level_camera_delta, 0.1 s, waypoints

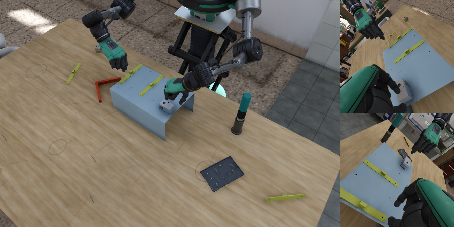R -220 802 888, -3 100 -3, 77 0 -63, 11, tips 15 28 124, 15 66 125, 6 43 74, -10 40 66, -21 39 59. L 20 803 705, -3 100 -3, 82 1 -57, 11, tips 15 -28 124, 15 -65 125, 6 -43 74, -10 -40 66, -21 -39 59. Base. Camera 1013, -1 78 62, 100 1 0

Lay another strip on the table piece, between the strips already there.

R459516525518540501501t500500500i500500500m500500500r500500500l500500500 L500501501500500500501t500500500i500500500m500500500r500500500l500500499 B500501500
